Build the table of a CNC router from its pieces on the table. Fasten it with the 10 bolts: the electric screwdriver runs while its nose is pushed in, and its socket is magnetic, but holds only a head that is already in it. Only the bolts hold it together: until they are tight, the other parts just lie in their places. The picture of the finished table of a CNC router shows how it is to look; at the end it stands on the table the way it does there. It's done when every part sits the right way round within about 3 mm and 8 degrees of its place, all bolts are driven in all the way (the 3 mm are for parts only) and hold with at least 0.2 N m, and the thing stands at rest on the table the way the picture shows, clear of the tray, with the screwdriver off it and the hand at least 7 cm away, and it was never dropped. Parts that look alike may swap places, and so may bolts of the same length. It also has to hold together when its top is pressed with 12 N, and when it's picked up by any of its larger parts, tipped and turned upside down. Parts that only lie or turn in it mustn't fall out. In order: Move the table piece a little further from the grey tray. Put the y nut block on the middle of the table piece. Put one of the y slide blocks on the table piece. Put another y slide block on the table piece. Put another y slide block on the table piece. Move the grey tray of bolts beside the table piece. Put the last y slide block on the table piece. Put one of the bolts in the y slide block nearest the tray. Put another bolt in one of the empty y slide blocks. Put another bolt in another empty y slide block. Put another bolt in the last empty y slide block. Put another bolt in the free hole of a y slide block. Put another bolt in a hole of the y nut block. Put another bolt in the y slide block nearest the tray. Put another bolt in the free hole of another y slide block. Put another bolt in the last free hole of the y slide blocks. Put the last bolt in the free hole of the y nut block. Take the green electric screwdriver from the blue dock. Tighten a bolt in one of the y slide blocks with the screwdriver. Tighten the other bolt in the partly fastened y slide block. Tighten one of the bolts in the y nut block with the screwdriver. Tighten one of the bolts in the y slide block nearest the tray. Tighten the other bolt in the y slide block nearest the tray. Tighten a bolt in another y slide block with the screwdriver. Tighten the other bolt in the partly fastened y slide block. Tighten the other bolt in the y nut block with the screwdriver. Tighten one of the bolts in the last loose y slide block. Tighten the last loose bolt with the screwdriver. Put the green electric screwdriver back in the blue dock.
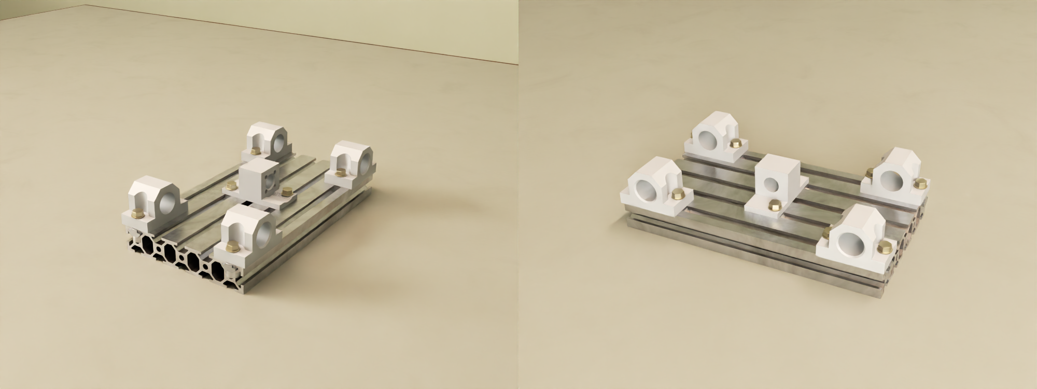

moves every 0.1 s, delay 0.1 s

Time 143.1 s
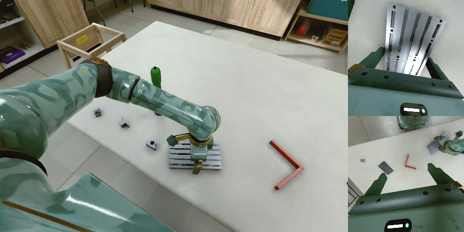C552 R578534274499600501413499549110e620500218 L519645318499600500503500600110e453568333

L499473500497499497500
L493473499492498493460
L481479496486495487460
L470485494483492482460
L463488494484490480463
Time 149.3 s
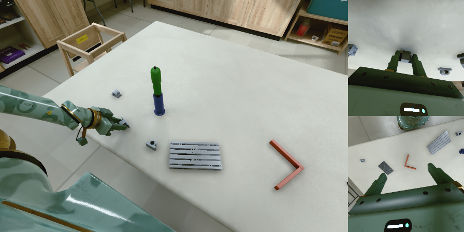C552 R578534274499600501413499549110e620500218 L447646352546579540433501575033e384546305

L500499500500500500467
hold
hold
hold
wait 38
L500497500
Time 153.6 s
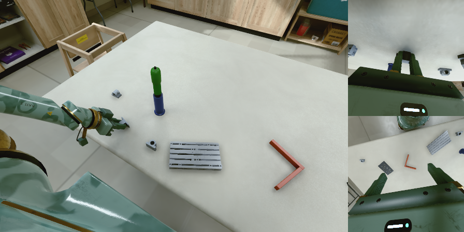C552 R578534274499600501413499549110e620500218 L447646352545580540433501574019e384546305

L499489500
L500481500501501500500
L502477500503504500500
L503477500506509500500
L506479499510517500500
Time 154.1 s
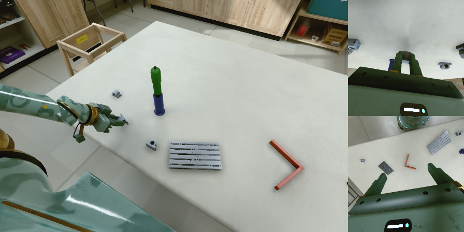C552 R578534274499600501413499549110e620500218 L447638352547579540437498577019e381541301

L511482497514522500500
L514483495516524500500
L516483493516524500500
L518484491516524500500
L520483491516524499500
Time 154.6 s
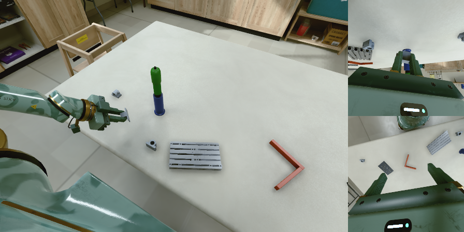C552 R578534274499600501413499549110e620500218 L453630350561570538469477592019e380539298

L519482490517524499500
L518481490517523499500
L520481490517523499500
L521481490518523499500
L521482490518523498500
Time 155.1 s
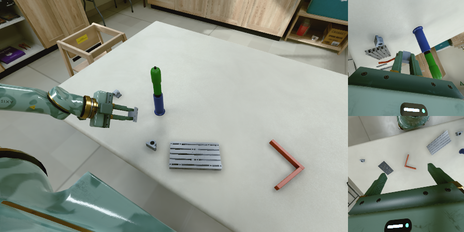C552 R578534274499600501413499549110e620500218 L464620345576559527510447584019e378541296

L521483490518522498500
L520485489519521498500
L521486488519521498500
L521488489519521498500
L521491489520521498500
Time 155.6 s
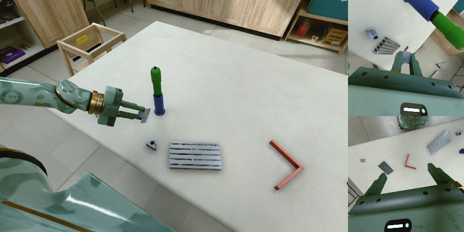C552 R578534274500600501413499549110e620500218 L478610339587549510540420545019e381542301

L522493488521520498500
L522495487521520498500
L521497487521519498500e511503516
L522499488522519498500
L522502488522518498500
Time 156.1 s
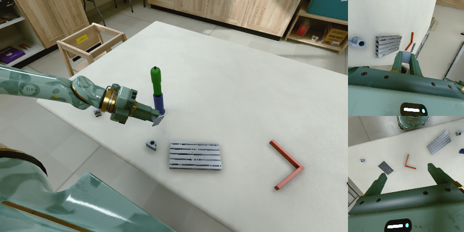C552 R578534274500600501413499549110e620500218 L489608333589545496545411499019e386542308

L522505488522517498500e515506516
L522509488524517498500
L520512489524517498500
L519514490524516499500
L519516490525515499500
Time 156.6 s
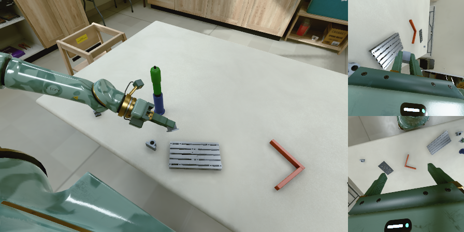C552 R578533274500600501413499549110e620499218 L502611326587547486532424443019e397546319

L521518490526514499500
L522520491525513500500
L521519491525512501500
L520519490526512501500
L520518490527511502500
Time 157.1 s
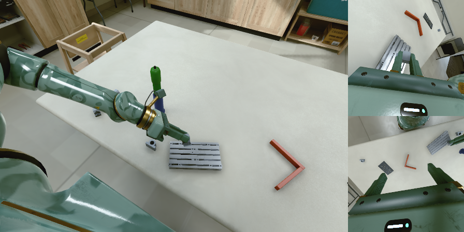C552 R578533274500600501413499549110e620499218 L513621321584553488514457411019e407551326

L517518492526509502500
L512518495522508503500
L507519498516505502500
L503518499508502501500
L501514499
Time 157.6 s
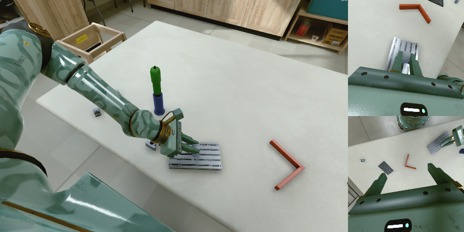C552 R578533274500600501413499549110e619499218 L521631317580560498499499400019e425550335

L500506500
hold
hold
hold
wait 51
L500501499
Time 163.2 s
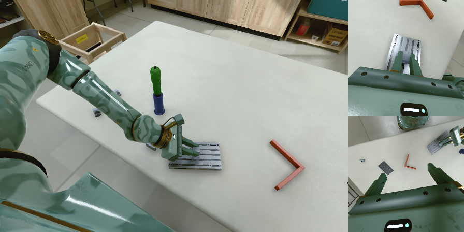C552 R578533274499600501413499549110e620499218 L521635317580560499499500400019e427553334

L499504499500501499500
L498507499
L498507499500501499500
L499505500
hold
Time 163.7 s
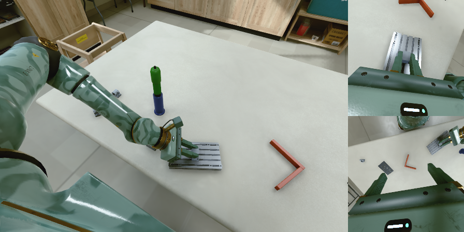C552 R578533274499600501413499549110e620499218 L521638317581559498497500400019e425556333

hold
hold
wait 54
L500502499500500500515
L500502499500500500514
hold
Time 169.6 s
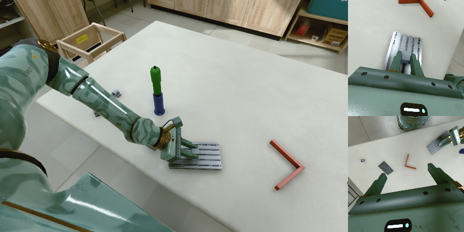C552 R578533274499600501413499549110e620499218 L521638317581559498497500400033e425557333

hold
hold
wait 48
L499494500
L499486499
L499481500499497500500
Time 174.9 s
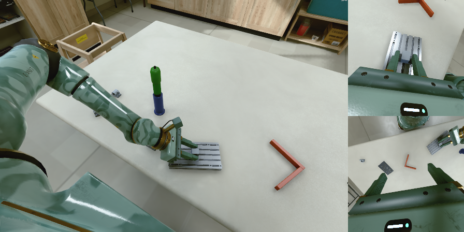C552 R578533274499600501413499549110e620499218 L521637317581559498497500400033e425556333

L498478502499492500521e495485501
L495481505497485499500e486496495
L490487509496477498500e477510489
L483491514495473498500
L476493518495474498500
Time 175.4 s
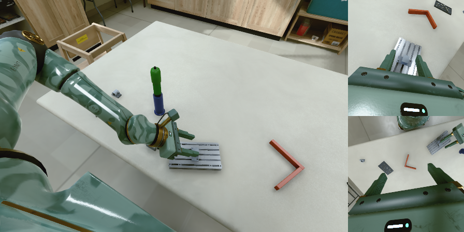C552 R578534274499600501413499549110e620500218 L518628319580558514520496402054e419554332

L474494519496474497500
L474495519496472496500
L474495519496472496500
L473496519495471497500
L473496518496471497500
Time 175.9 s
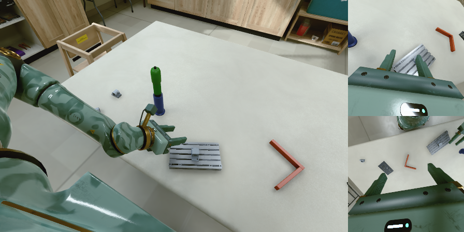C552 R578534274499600501413499549110e620500218 L503625331565557550568484429054e406559323

L472495518496472496500
L472496517496472496500
L471497517496471496500
L471497516496471496500
L471497516496471497500
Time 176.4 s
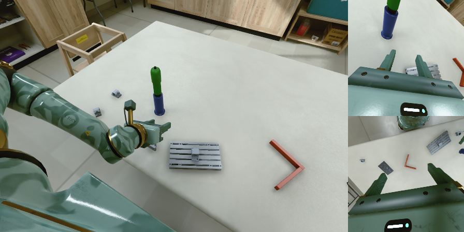C552 R578534274499600501413499549110e620500218 L487623340536559573593474475054e403562320

L471498516496472497500
L470499516496471497500e503503501
L470500516496471497500
L471500515497471497500
L470501513496471497500
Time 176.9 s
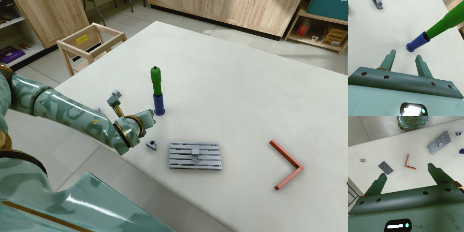C552 R578534274499600501413499549110e620500218 L472622348502563578592469523054e404563320

L470501512496471498500
L470501513496471498500
L470501513495471498500
L470502512495471498500e502494505
L469502511495471499500
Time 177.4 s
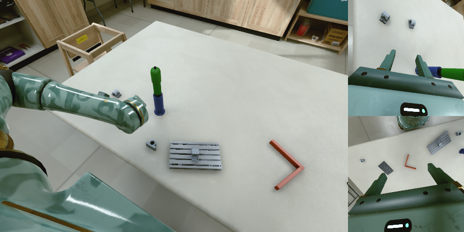C552 R578534274499600501413499549110e620500218 L455623355466570564566469569054e404564320

L470502511495472499500
L471503511494472499500e503492505
L470505509493472500500
L470505508493472500500
L469506509492473499500
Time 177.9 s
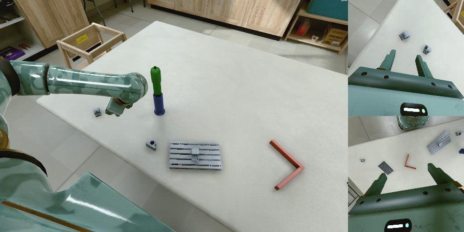C552 R578534274499600501413499549110e620500218 L436625361440576526514479597054e405559322

L468507512491473499500
L469507513491474499500
L470506513491476500500
L474508510492479500500
L482511506494482499500
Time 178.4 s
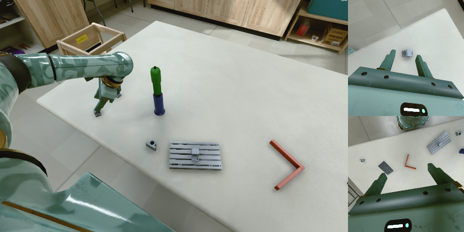C552 R578534274500600501413499549110e620500218 L420629366438577485470494595054e409560325

L489513503496489499500
L495514501499496500500
L499511499
hold
L500500500
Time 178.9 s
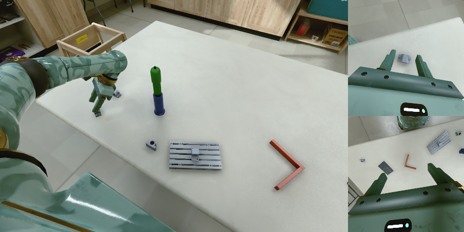C552 R578534274499600501413499549110e620500218 L415636368444576468452501588054e415564326

hold
hold
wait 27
L500504500500501500500
L501511501
L501514500501501500500
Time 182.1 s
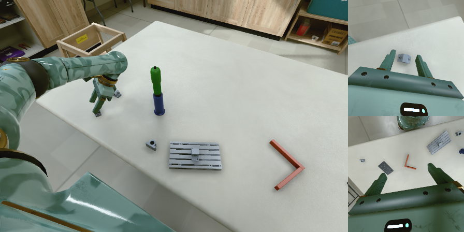C552 R578534274499600501413499549110e620500218 L415637368443576469453500588054e416565326

L501514499
L500513499
L500512500
L500508500
hold
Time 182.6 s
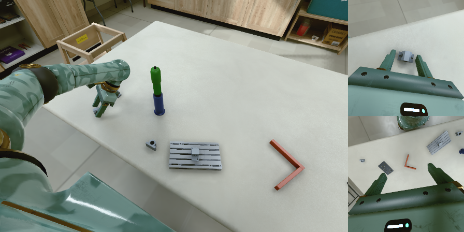C552 R578534274499600501413499549110e620500218 L415645368443576470454500589054e420569326

hold
L500499500500500499460
L500499500500500499460
L500500500500500500460
L500500499500500500490
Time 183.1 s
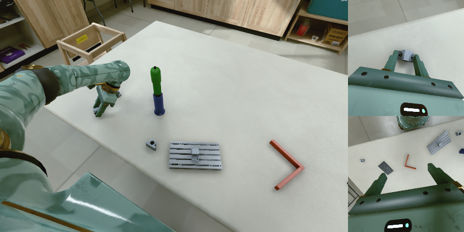C552 R578534274499600501413499549110e620500218 L415645368443577470454500589041e420569326

L500500499500500500490
L500500500500500500490
hold
hold
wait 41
L500493499
